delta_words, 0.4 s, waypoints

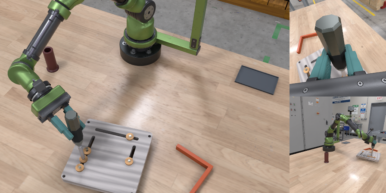R -184 757 505, 68 42 -60, -66 0 -75, 31. Camera 957, 0 77 64, 100 -1 0

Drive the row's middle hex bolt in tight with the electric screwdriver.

R left 1 down 4 away 1 tipaway 0 close 31
